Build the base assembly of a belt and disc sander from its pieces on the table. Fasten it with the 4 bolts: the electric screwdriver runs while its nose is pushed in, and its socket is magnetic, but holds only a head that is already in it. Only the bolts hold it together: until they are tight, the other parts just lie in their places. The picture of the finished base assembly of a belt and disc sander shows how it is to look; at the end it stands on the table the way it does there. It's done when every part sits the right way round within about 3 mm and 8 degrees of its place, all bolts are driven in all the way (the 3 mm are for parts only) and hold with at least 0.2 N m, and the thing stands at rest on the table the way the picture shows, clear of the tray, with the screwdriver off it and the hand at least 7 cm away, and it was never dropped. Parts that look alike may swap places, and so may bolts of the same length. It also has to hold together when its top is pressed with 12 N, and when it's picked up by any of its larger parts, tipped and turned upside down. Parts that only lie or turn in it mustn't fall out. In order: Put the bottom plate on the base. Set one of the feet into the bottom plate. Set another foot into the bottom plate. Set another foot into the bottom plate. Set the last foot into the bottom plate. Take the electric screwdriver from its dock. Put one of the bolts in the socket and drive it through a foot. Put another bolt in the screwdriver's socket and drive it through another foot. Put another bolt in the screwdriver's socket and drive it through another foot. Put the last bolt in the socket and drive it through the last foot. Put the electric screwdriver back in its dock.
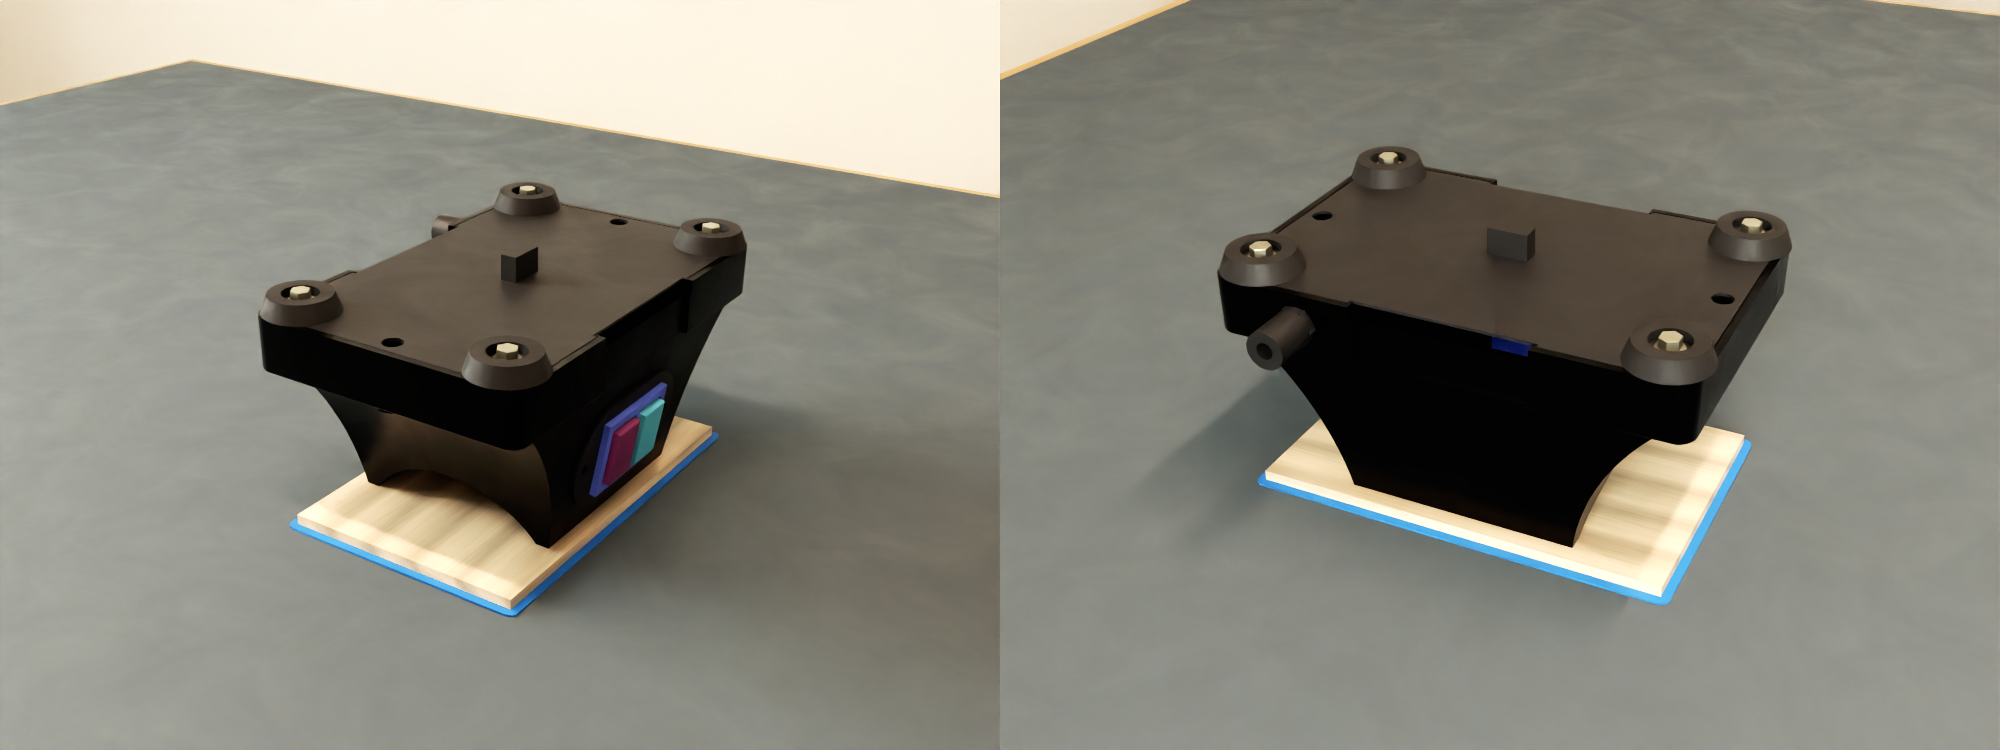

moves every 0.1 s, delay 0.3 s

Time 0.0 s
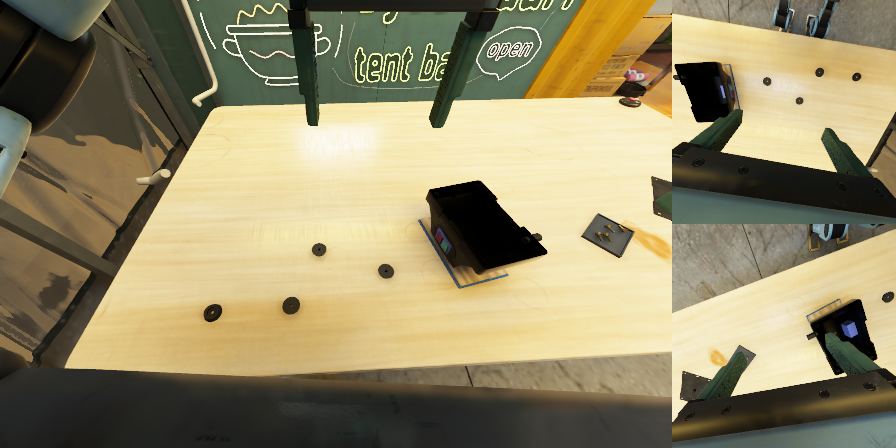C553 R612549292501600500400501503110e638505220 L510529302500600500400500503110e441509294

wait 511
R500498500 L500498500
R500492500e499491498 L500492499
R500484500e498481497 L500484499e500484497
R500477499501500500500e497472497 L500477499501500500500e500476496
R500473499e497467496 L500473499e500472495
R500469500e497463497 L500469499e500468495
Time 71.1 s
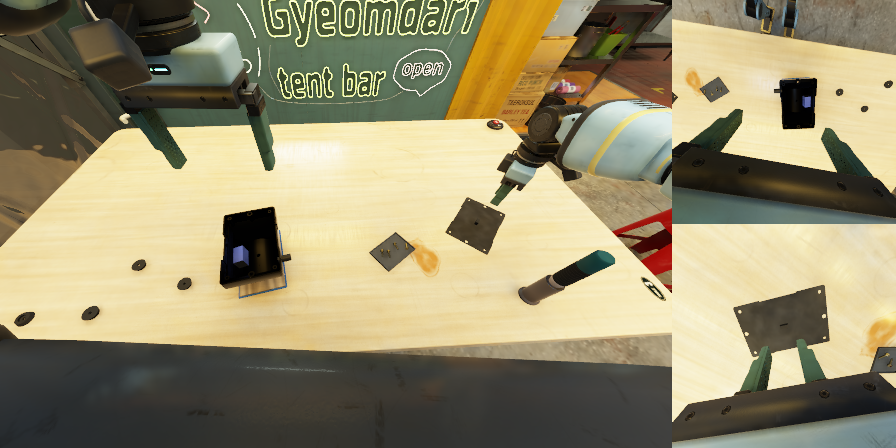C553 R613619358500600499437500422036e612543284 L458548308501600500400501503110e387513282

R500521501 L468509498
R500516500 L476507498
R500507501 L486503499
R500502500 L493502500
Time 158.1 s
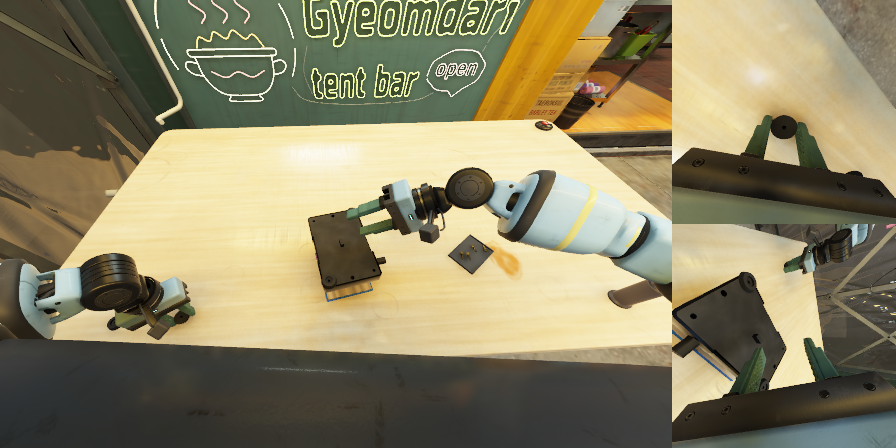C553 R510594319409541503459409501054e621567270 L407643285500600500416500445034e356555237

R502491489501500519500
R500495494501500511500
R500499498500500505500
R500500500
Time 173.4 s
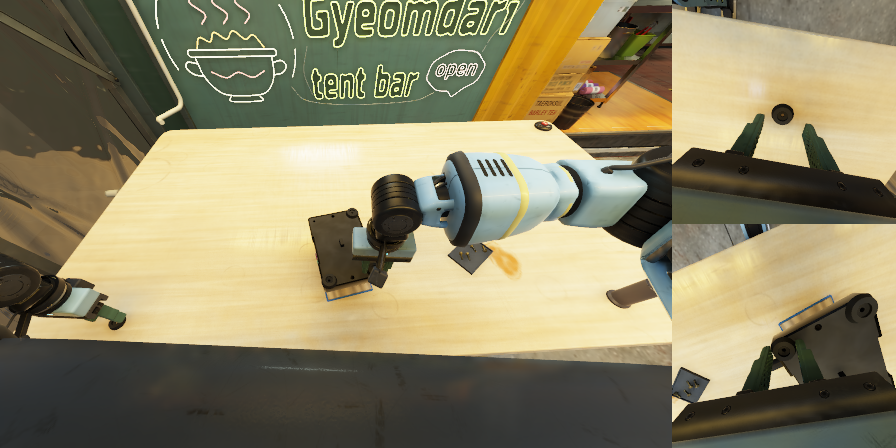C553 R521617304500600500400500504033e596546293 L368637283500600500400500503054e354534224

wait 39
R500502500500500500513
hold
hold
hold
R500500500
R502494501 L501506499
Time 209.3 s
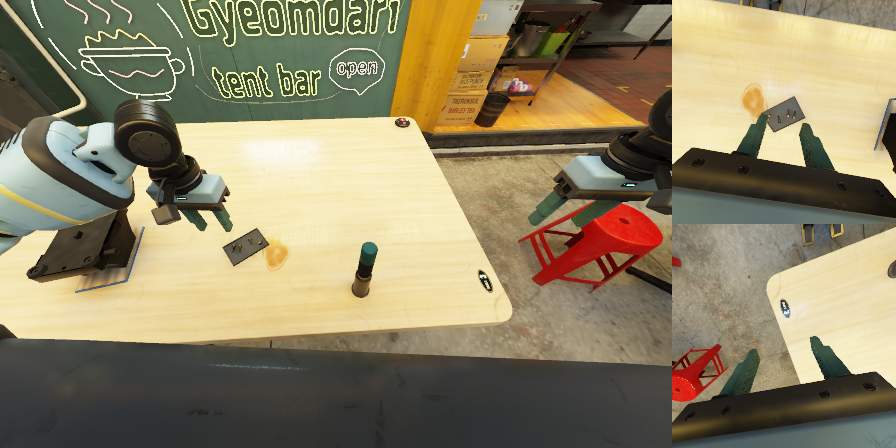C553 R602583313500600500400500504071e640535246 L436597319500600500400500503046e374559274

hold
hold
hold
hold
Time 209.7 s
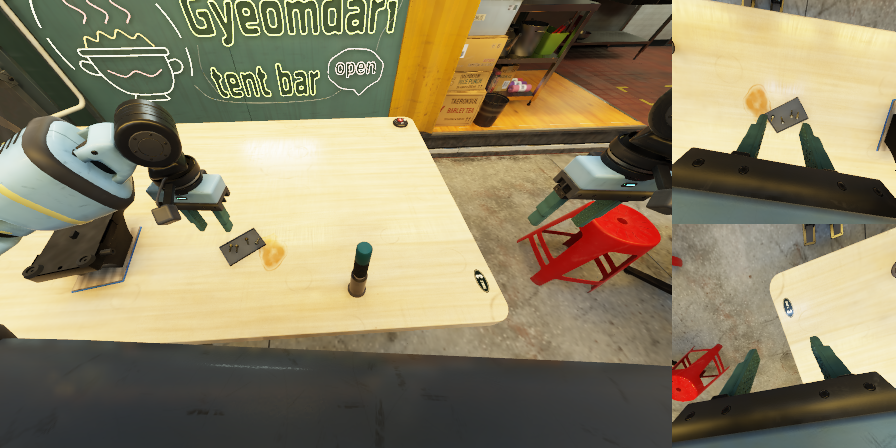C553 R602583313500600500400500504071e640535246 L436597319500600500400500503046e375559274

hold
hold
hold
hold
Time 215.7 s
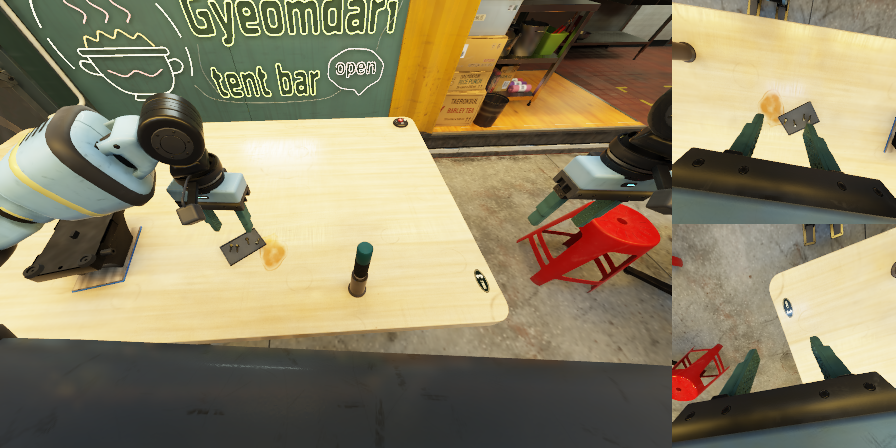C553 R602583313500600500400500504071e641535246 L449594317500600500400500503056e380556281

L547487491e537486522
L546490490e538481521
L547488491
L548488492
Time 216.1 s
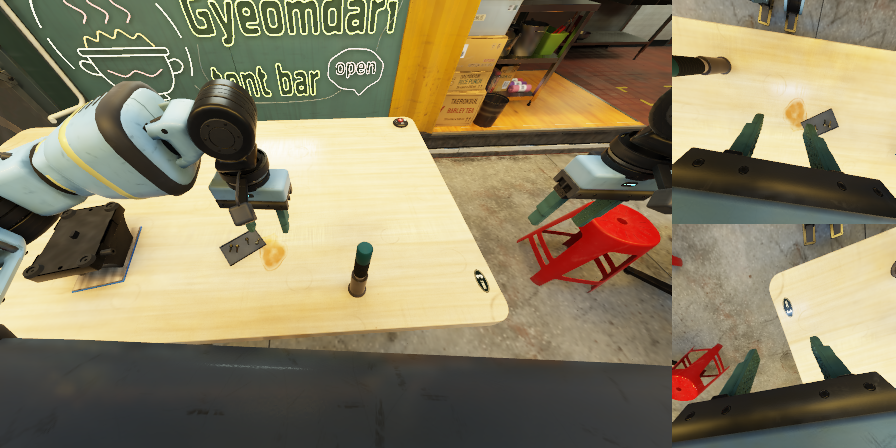C553 R602583313500600500400500504071e641535246 L470589312500600500400500503056e394549292

L548486492
L547488491
L545491491e543490507
L542494492
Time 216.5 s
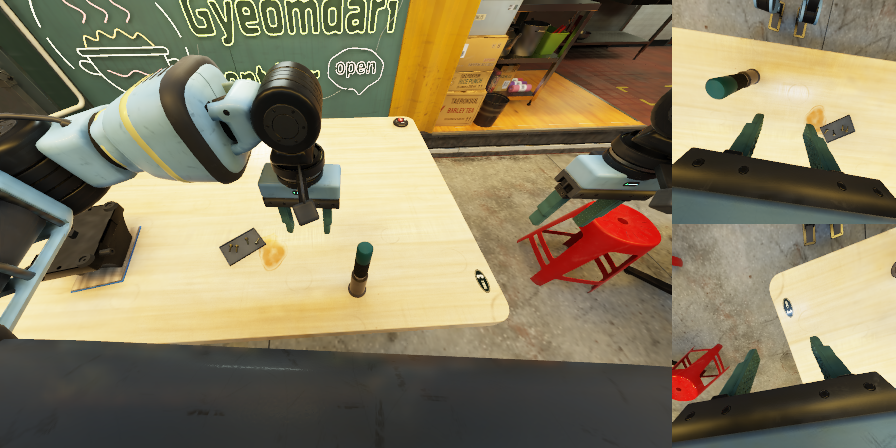C553 R602583313500600500400500504071e641535246 L490583308500600500400500503056e412543301

L534502493
L525511494
L514515497
L505514499
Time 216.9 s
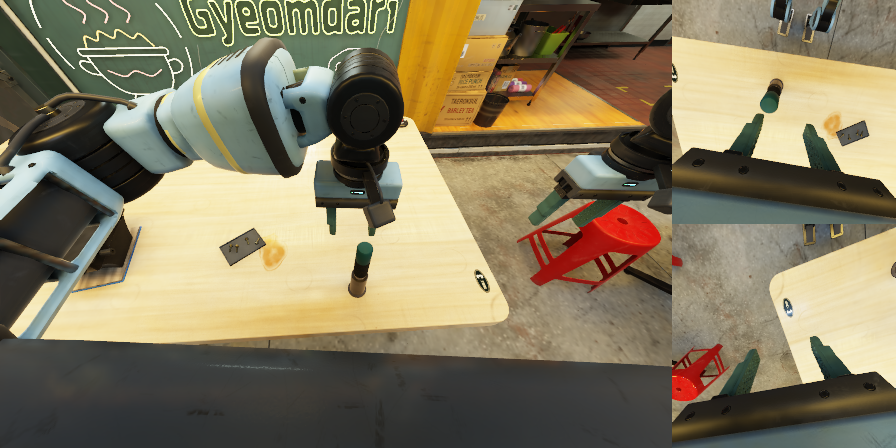C553 R602583313500600500400500504071e640535246 L509580305500600499400500503056e431539304

L501509501
hold
hold
L500500499500499500500
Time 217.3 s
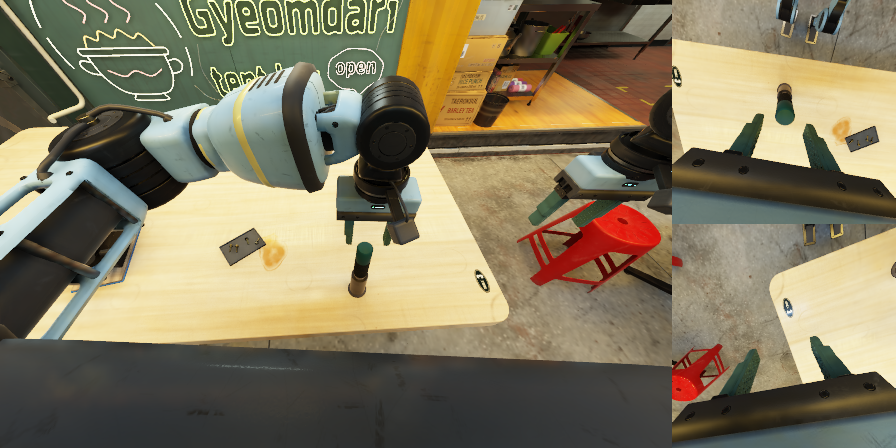C553 R602583313500600500400500504071e641535246 L514586304500600499400500503056e438542304

hold
hold
hold
hold
hold
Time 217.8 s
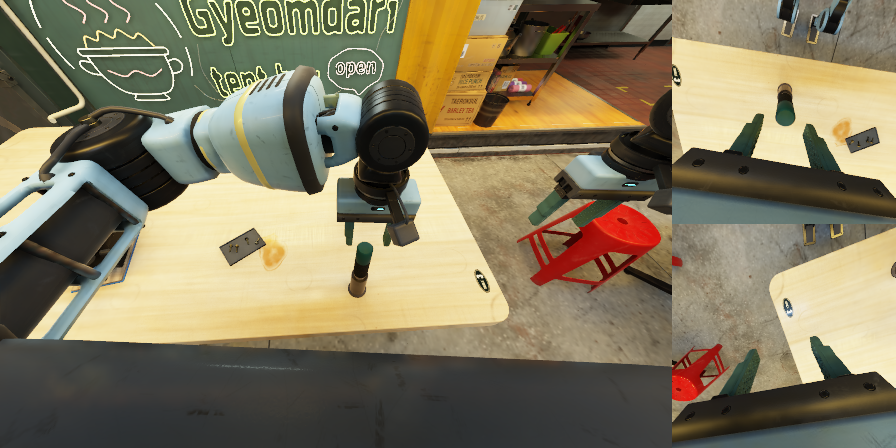C553 R602583313500600500400500504071e641535246 L514586304500600499400500502056e438542304

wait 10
L499504500
L498516500
L498527500
L499534500
L500536500
L500534500
L500528500
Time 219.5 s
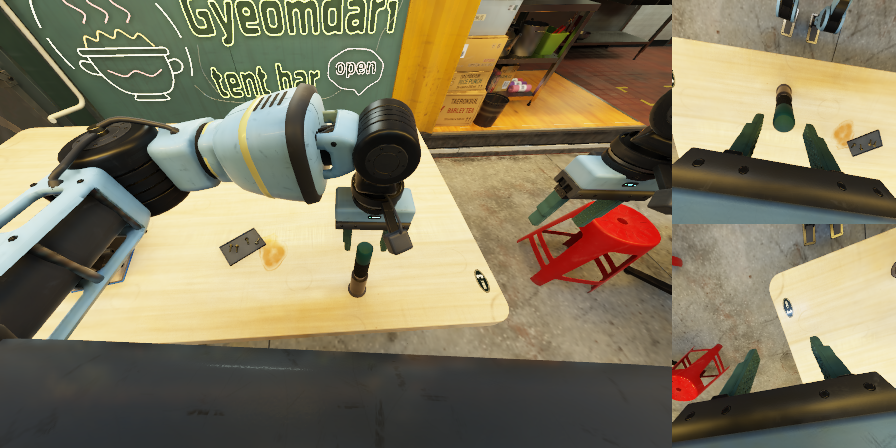C553 R602583313500600500400500504071e641535246 L514592304500600499400500502056e437546304

L500519500
L500511500
L500507500
L500504500
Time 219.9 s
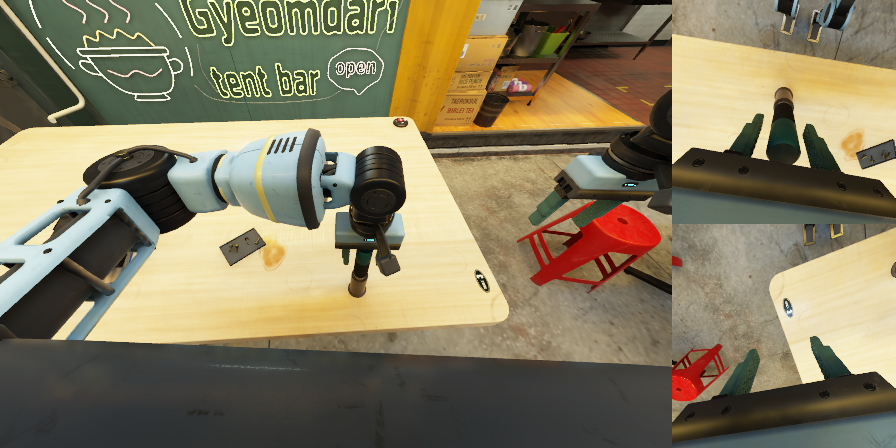C553 R602583313500600500400500504071e641535246 L514607304500600499400500502056e436555303

hold
L500500500501501500460
L500500500500501500460
L500500500500500500460
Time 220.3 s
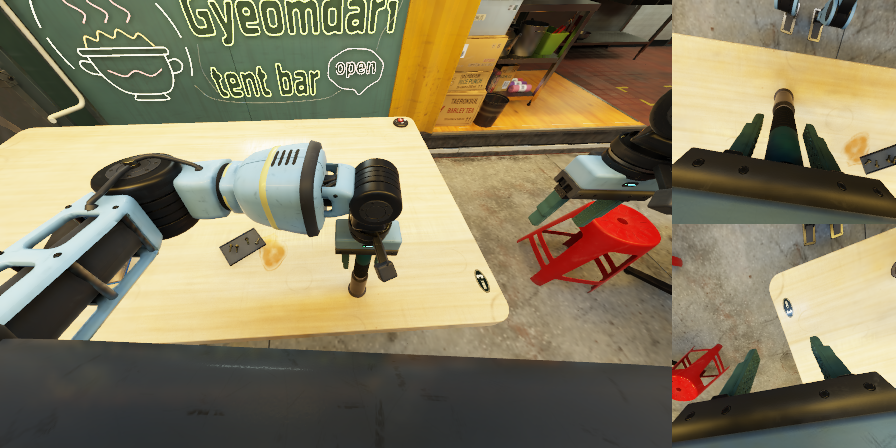C553 R602583313500600500400500504071e641535246 L514610304500600499400500502056e436556303

L500500500500499500461
L500500500500500500500
hold
hold
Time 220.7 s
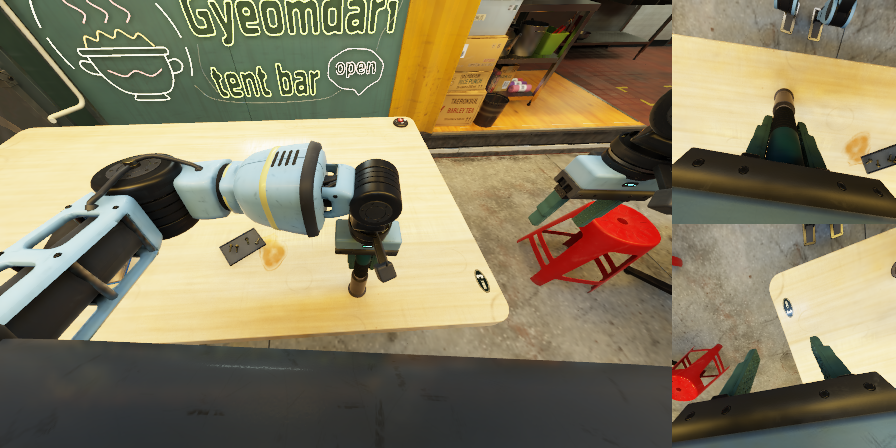C553 R602583313500600500400500504071e640535246 L514610304500600500400500503032e436556303

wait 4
Le503539490
hold
L499501500
hold
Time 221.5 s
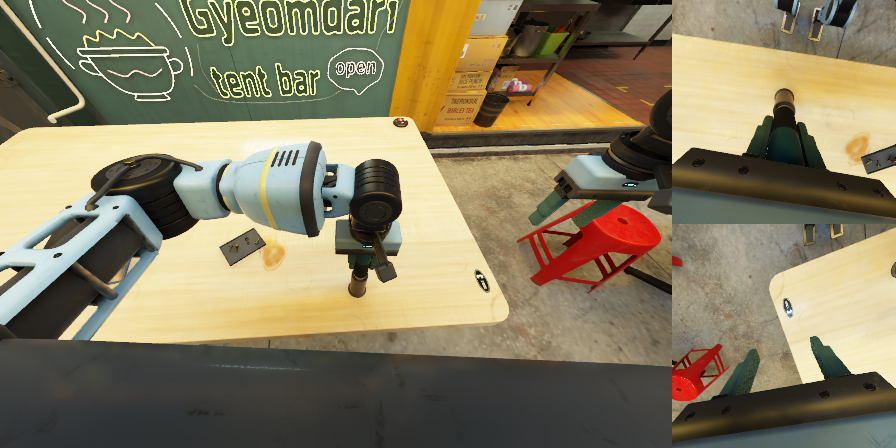C553 R602583313500600500400500504071e641535246 L514610304500600500400500503032e436556303

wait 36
L499499500
L500490500
L501478500e503481505
L502461500e503464509
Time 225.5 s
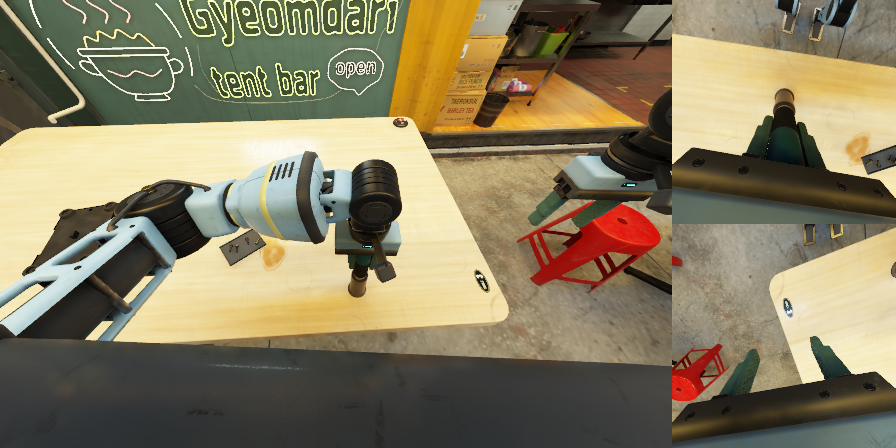C553 R602583313500600500400500504071e640535246 L514610304501600500400501503032e437566301

L502452500e501453509
L500452500e500454506
L497456500e497457503
L485465500
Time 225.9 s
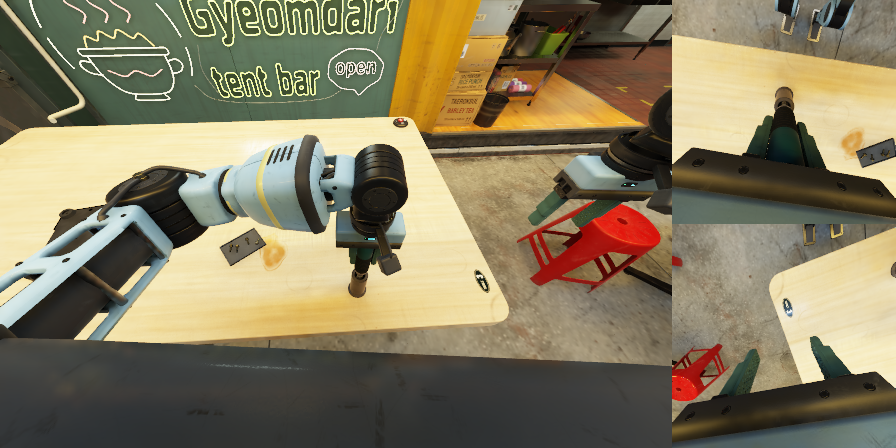C553 R602583313500600500400500504071e641535246 L514601304500600500400500503032e438559303

L471472501e472479499
L459480502e458477496
L451486502e451480493
L448491501
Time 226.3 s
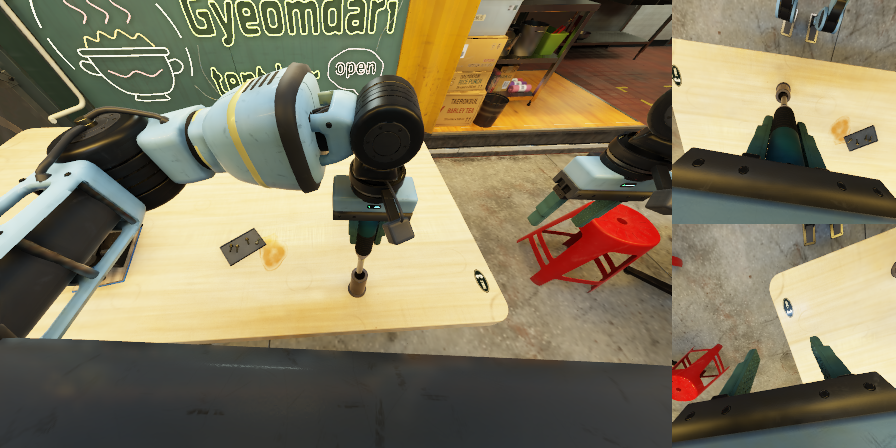C553 R602584313500600500400500504071e640535246 L512583304500600500400500503032e435542304

L449493501
L449493502
L449495502
L449494502e454499477
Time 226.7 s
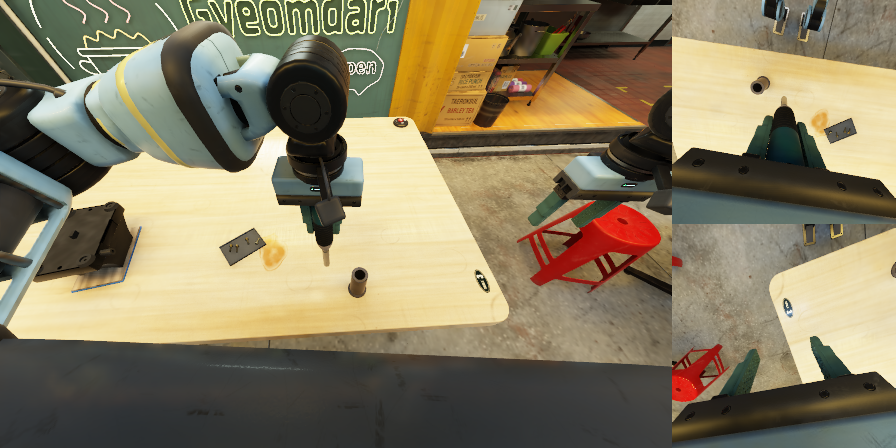C553 R602583313500600500400500504071e641535246 L492577304501600500400501503032e416535301

L450493502
L450493502
L449494503
L452494503
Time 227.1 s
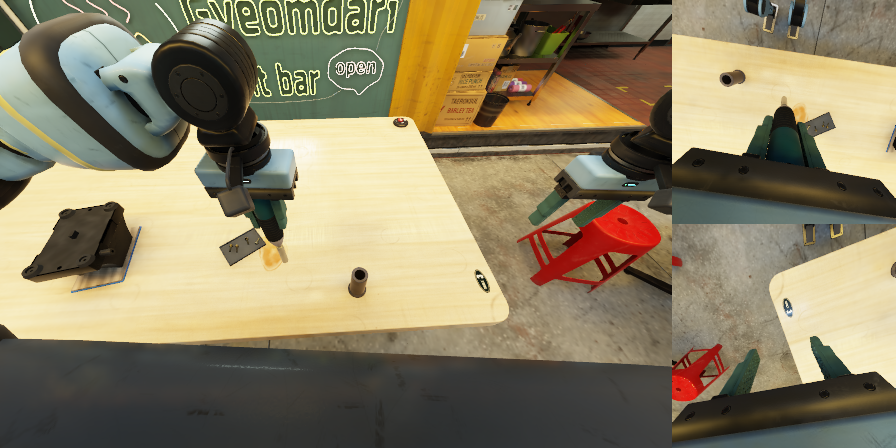C553 R602583313500600500400500504071e641535246 L470574305501600500400501503032e395535293

L457494503
L466495502
L475496502e484497481
L484497501
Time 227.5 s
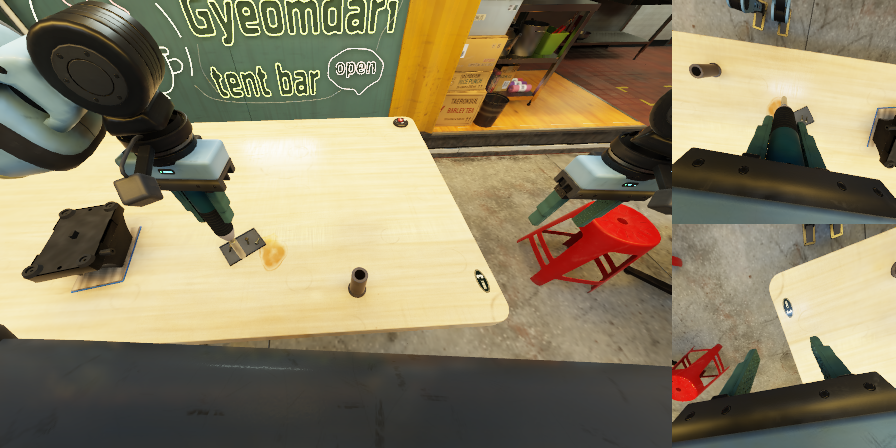C553 R602583313500600500400500504071e641535246 L449572306501600500400501503032e378536280

L491497501
hold
hold
hold
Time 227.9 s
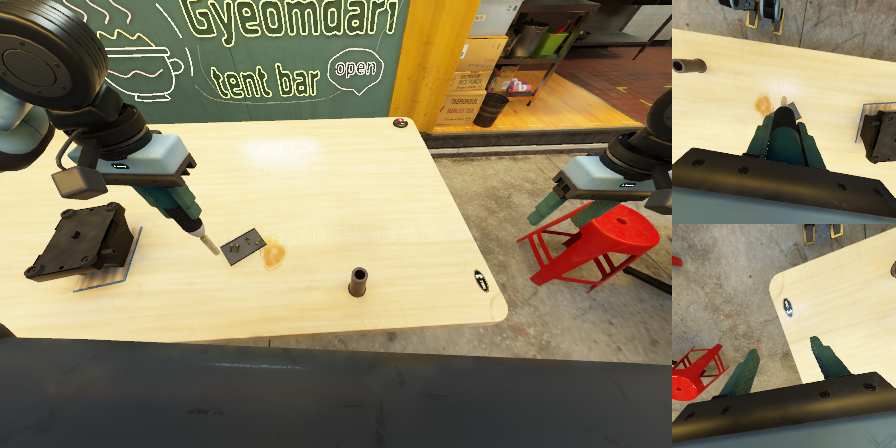C553 R602584313500600500400500504071e641535246 L437571307501600500400501503032e371537272

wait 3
B500502500
B500504500
B500506500
B500508500
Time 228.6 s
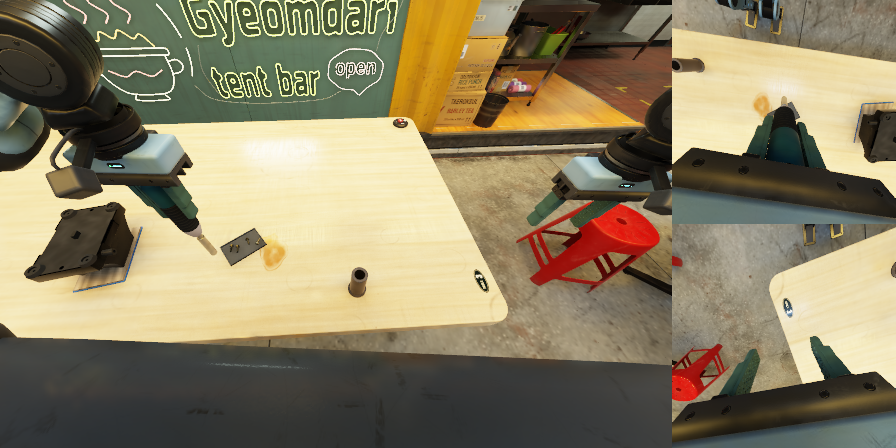C553 R602584313500600500400500504071e641535246 L436571307500600500400500503032e370537272

B500510500
B500512500
B500515500
B500517500
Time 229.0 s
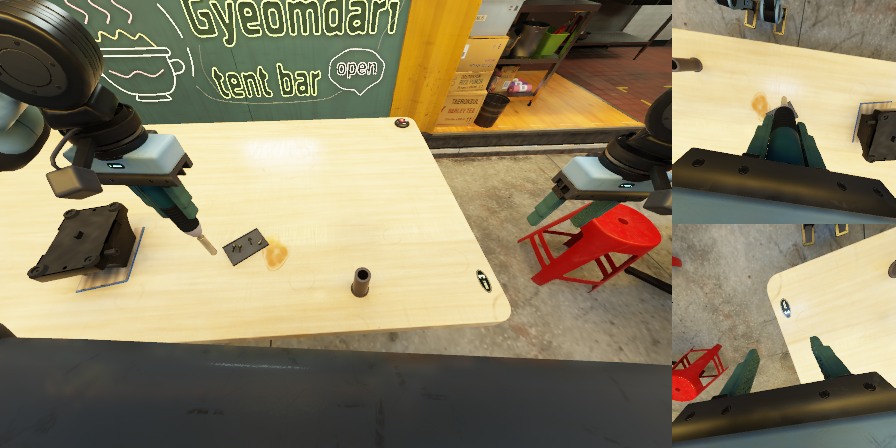C553 R602584313500600500400500504071e640535246 L436571307500600500400500503032e370537272

B500518500
B500520500
B500522500
B500524500
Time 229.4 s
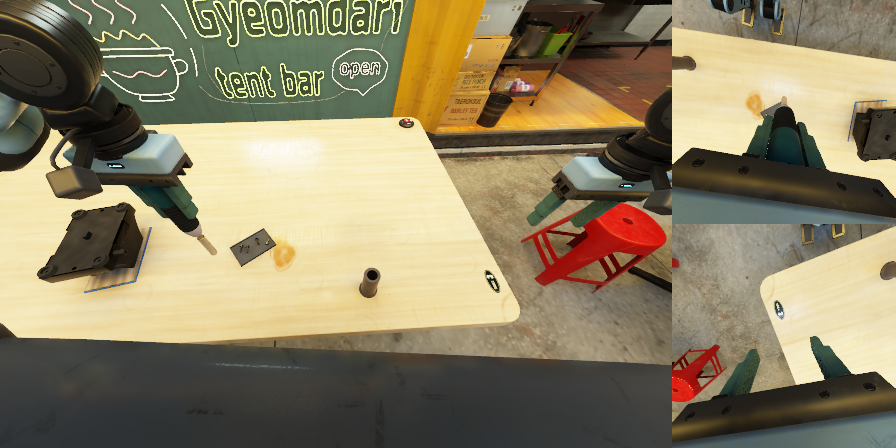C553 R602584313500600500400500504071e640535246 L436571307500600500400500503032e370537272

B500526500
B500527500
B500529500
B500530500
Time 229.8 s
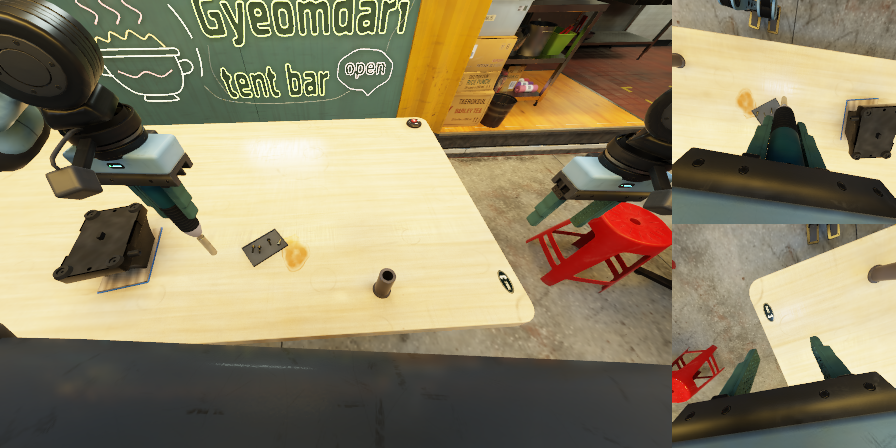C553 R602584313500600500400500504071e640535246 L436571307500600500400500503032e370537272

B500532500
B500533500
B500534500
B500535500
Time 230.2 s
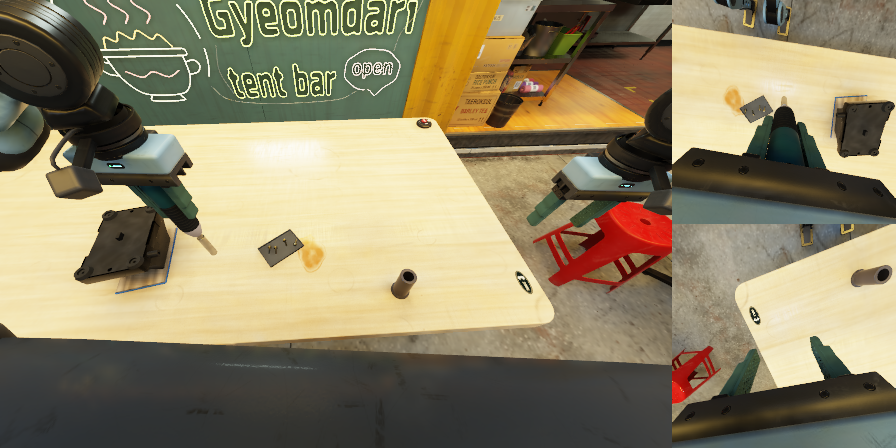C553 R602584313500600500400500504071e640535246 L436571307500600500400500503032e370537272

B500537500
B500538500
B500538500
B500538500
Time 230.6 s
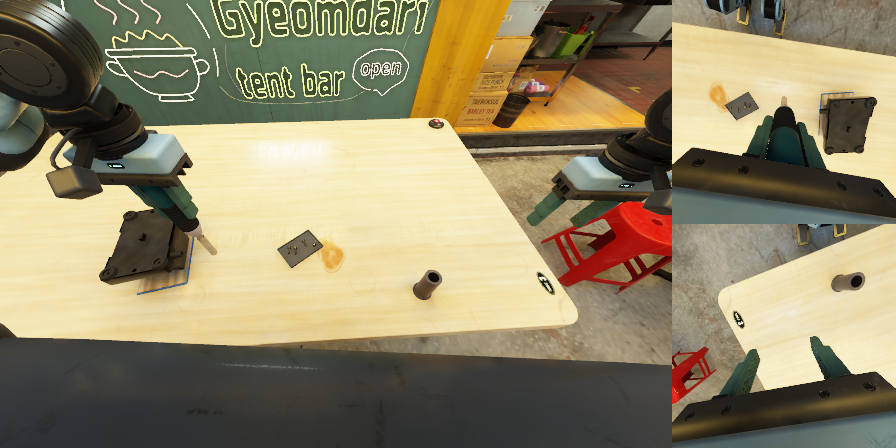C553 R602584313500600500400500504071e640535246 L436571307500600500400500503032e370537272

B500539500
B500540500
B500541500
B500541500
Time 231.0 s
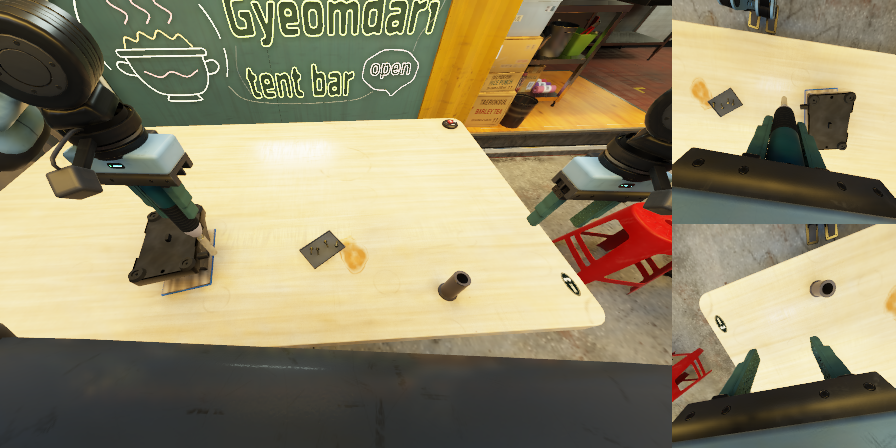C553 R602584313500600500400500504071e641535246 L436571307500600500400500503032e371537272

B500541500
B500541500
B500541500
B500541500
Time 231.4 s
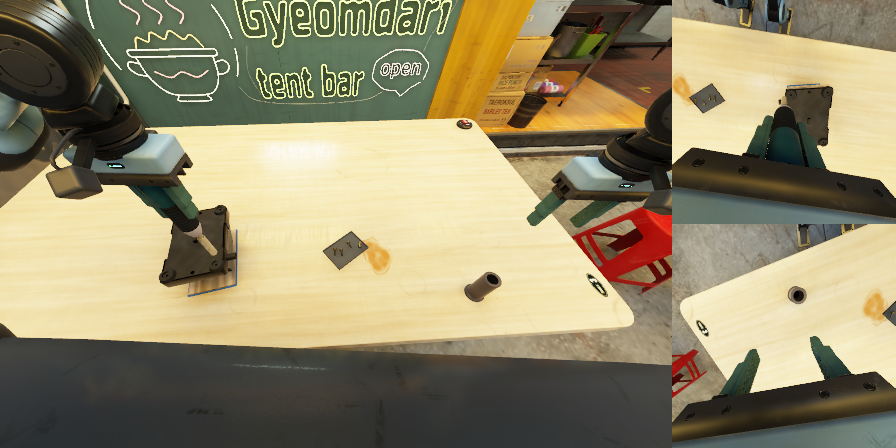C553 R602584313500600500400500504071e638535246 L436571307500600500400500503032e368537272

B500541500
B500540500
B500539500
B500539500
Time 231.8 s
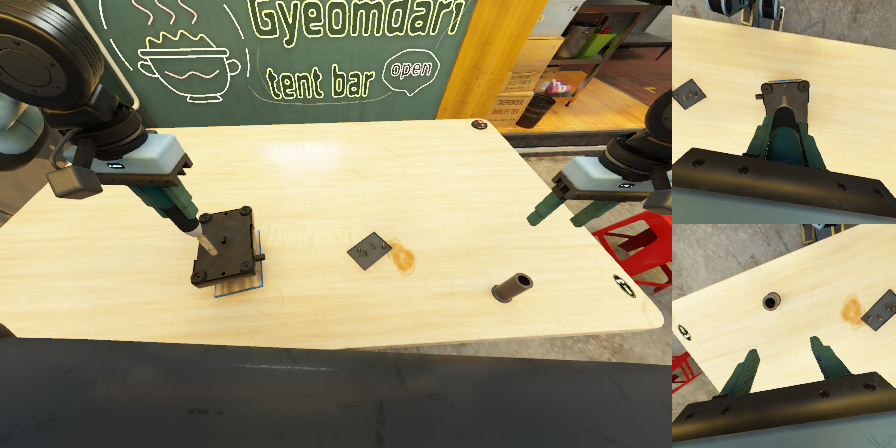C553 R602584313500600500400500504071e638535246 L436571307500600500400500503032e368537272

B500539500
B500538500
B500537500
B500536500
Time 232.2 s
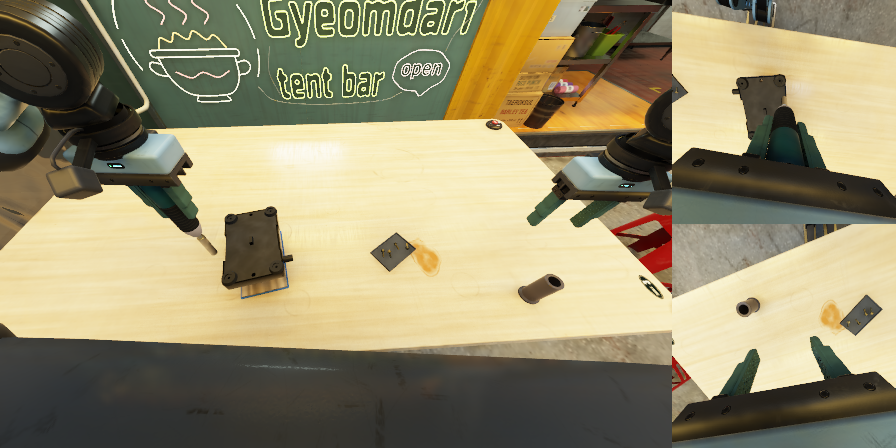C553 R602584313500600500400500504071e640535246 L436571307500600500400500503032e370537272

B500534500
B500533500
B500532500
B500531500
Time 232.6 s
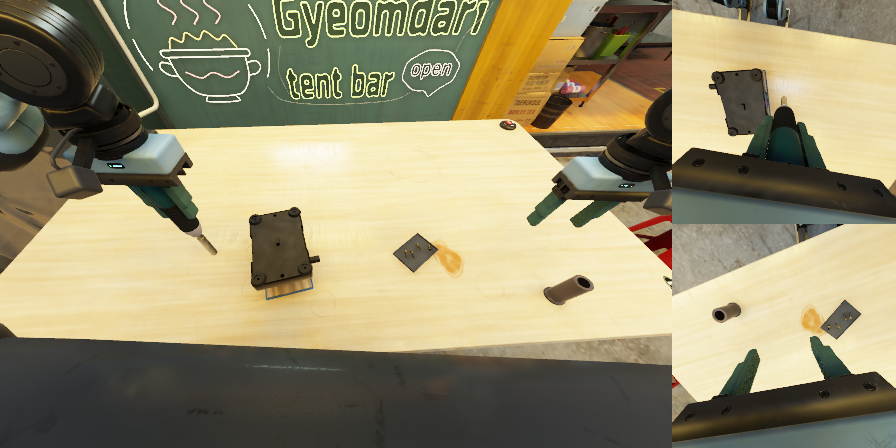C553 R602584313500600500400500504071e639535246 L436571307500600500400500503032e369537272

B500529500
B500527500
B500526500
B500524500
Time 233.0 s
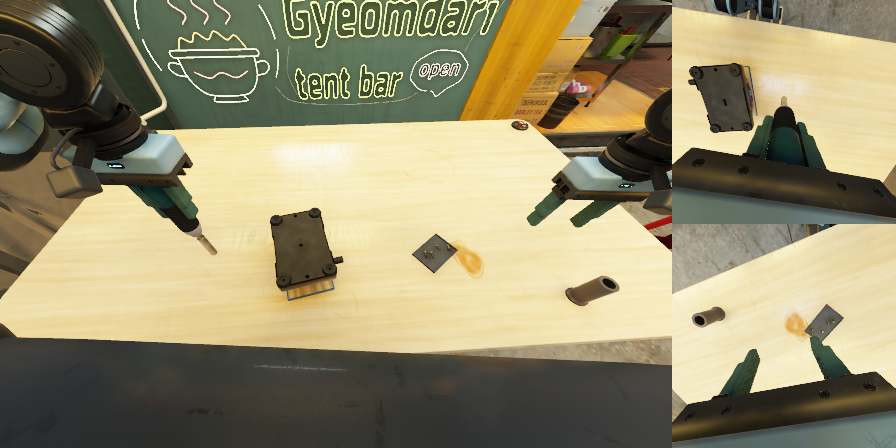C553 R602584313500600500400500504071e641535246 L436571307500600500400500503032e371537272

B500523500
B500521500
B500519500
B500516500
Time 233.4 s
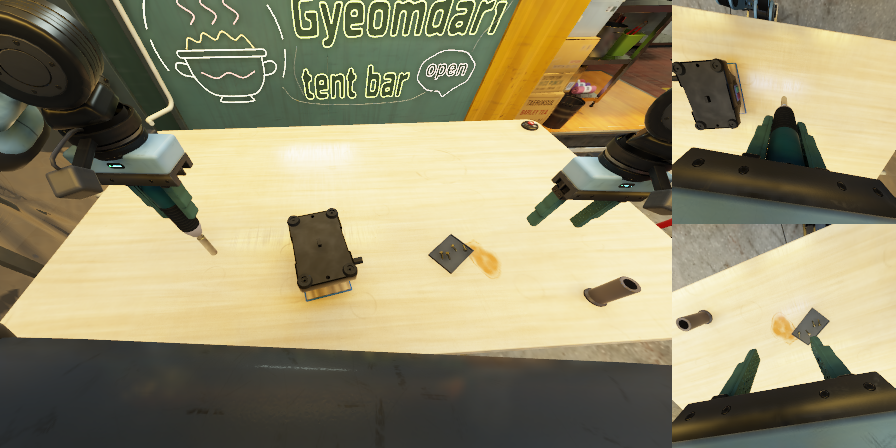C553 R602584313500600500400500504071e641535246 L436571307500600500400500503032e371537272

B500515500
B500513500
B500511500
B500508500
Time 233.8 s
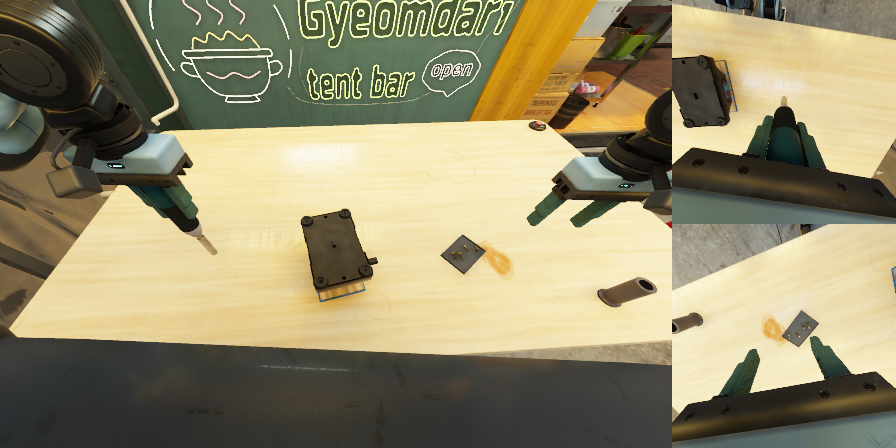C553 R602584313500600500400500504071e641535246 L436571307500600500400500503032e371537272

B500506500
B500504500
hold
hold
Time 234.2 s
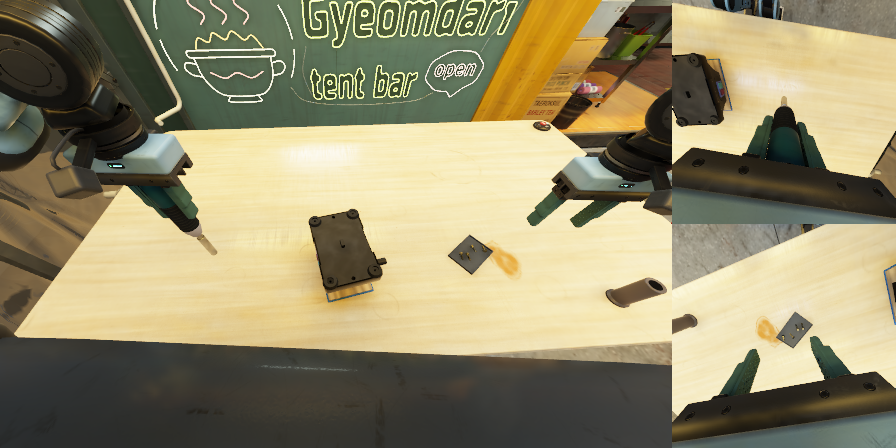C553 R603584313500600500400500504071e641535246 L436571307500600500400500503032e371537272

hold
hold
hold
hold
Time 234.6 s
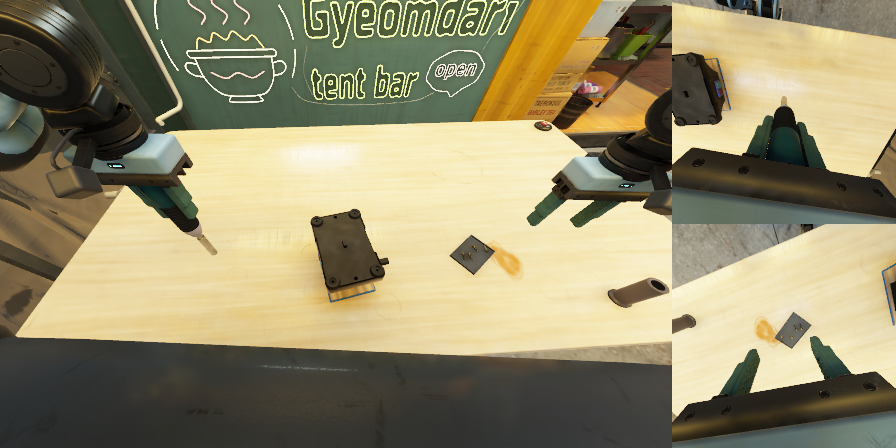C553 R602584313500600500400500504071e641535246 L436571307500600500400500503032e371537272

hold
hold
hold
hold
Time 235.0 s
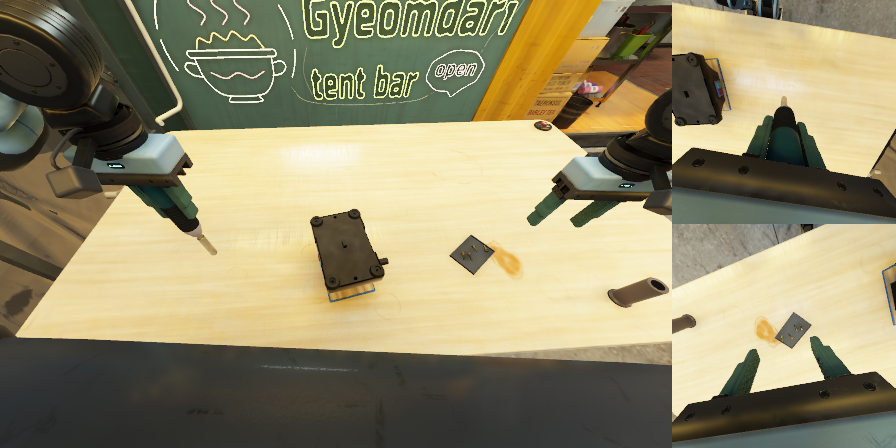C553 R602584313500600500400500504071e641535246 L436571307500600500400500503032e370537272

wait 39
R500500500500499500460
R499506501500487500460 L506498501
R498514504500469500460 L514497502
R497520505500457500460 L527496505
R497522505500451500473 L539494507
R498522505500449500500e498504505 L547493508e534484531
R498522506500449500500 L551492508e538479529
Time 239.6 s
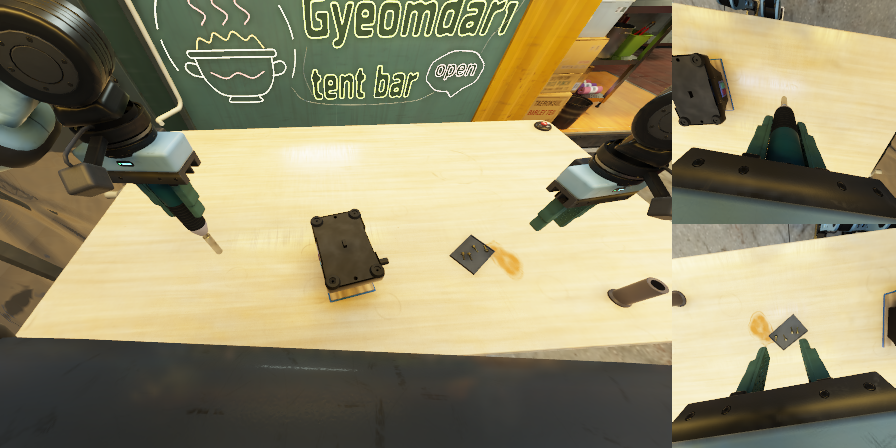C553 R602588314500600500404500474035e640536247 L440570308500600500400500503032e372537274

R498521506501449500500 L551492509
R498522506501449500500 L551494509
R497523506500449500500 L550496509
R496521506500449500500 L550493509e545490520
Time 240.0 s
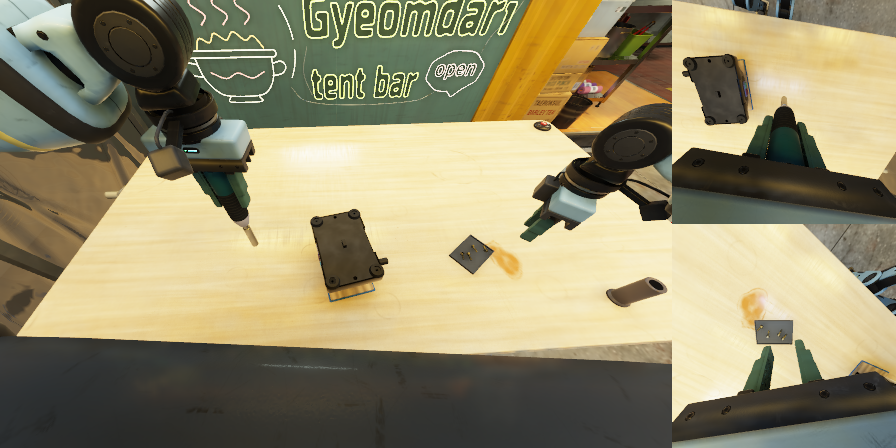C553 R601598317501600500447500415030e639539250 L460568312500600500400500503032e386532287

R496522506500449500500e497506508 L549493510
R497523506500449500500 L549494510501500500500
R497520508501449501500 L550492510
R498523506500449500500 L549494509
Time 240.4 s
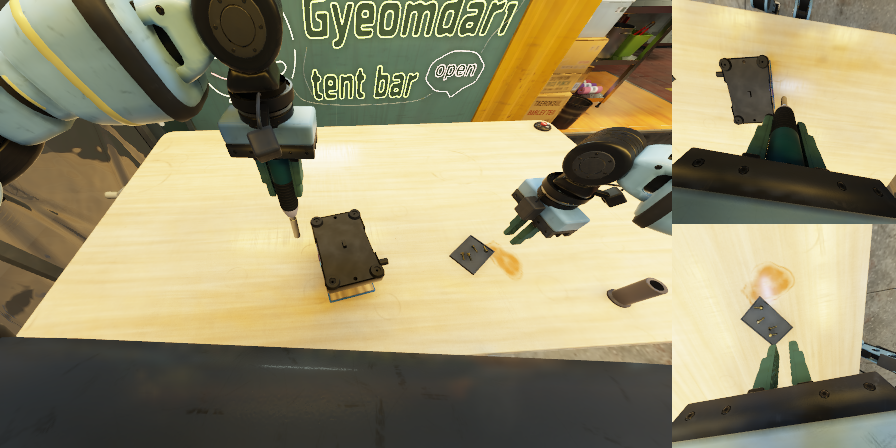C553 R600607319501600500521500402015e638541253 L482566315500600499400500503032e406527297

R498522506501449500500e495505508 L547494508
R498522506500449500500 L543494507
R498521506500450500500 L534495506
R497523505500453500500 L524497505
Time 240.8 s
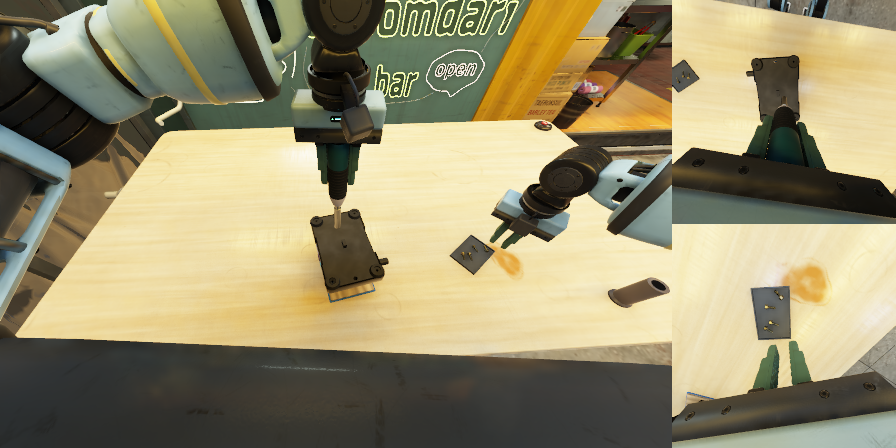C553 R599617322500600500582500443015e636544256 L503563319500600500400500503032e427524302

R498523505501468500500e495506508 L514497504
R497526503501486500500 L508498502
R498524502 L504498501
R499520501
